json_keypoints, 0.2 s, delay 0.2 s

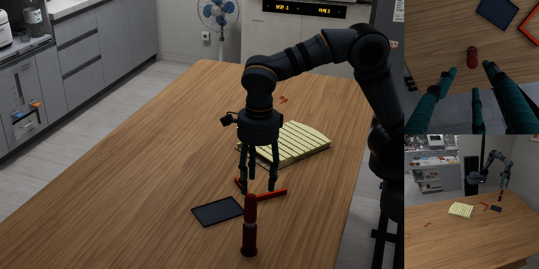R 460 285 240, 0 0 -100, 52 -85 0, 64. Base. Camera 192 1249 945, 34 -80 -49, -92 -39 -2
{"arm": {"points": [460.7, 285.0, 360.3, 438.6, 321.1, 240.4, 482.4, 249.3, 240.2]}, "base": [0.0, 0.0, 0.000]}

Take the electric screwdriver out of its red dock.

{"arm": {"points": [468.5, 282.1, 343.4, 446.3, 318.2, 223.6, 490.1, 246.4, 223.3]}, "base": [0.0, 0.2, 0.000]}
